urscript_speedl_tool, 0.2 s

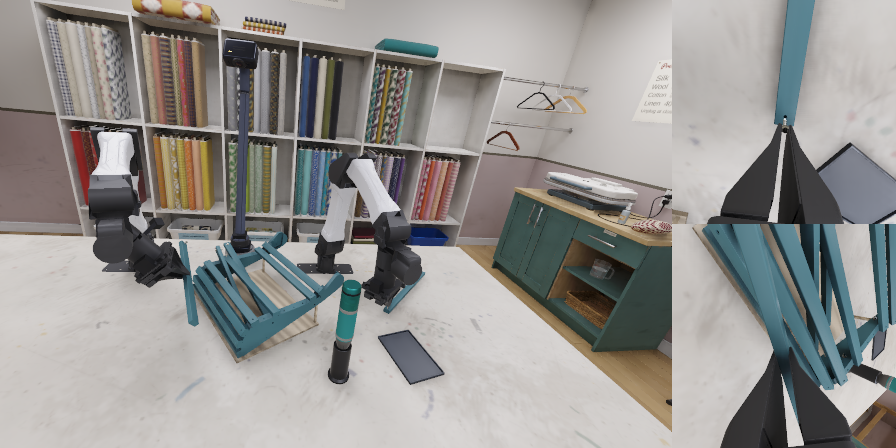R -328 424 638, 58 78 23, 72 -63 30, 10. L 205 516 720, 4 100 3, 77 -1 -64, 6. Camera 556, 4 37 93, 99 -11 0

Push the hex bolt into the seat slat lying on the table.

speedl(in_tool([0.000, 0.000, 0.000, 0.00, 0.00, 0.00]), a=5) # right
rq_move(255) # right
speedl(in_tool([0.000, 0.002, -0.007, -0.03, -0.01, 0.00]), a=5) # left
rq_move(255) # left
